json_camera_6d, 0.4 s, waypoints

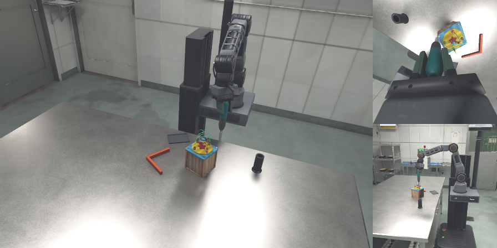R 160 -61 1131, 4 93 37, -89 20 -41, 30. Base. Camera 872, 5 -84 -54
{"arm": {"position": [0.160, -0.061, 1.131], "rotation": [0.457, 0.311, -0.834, -0.889, 0.204, -0.411], "gripper": 0.030}, "base": [0.000, 0.000, 0.000]}

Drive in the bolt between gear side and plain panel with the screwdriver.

{"arm": {"position": [0.149, -0.043, 1.136], "rotation": [0.456, 0.311, -0.834, -0.889, 0.204, -0.410], "gripper": 0.000}, "base": [0.000, 0.000, 0.000]}
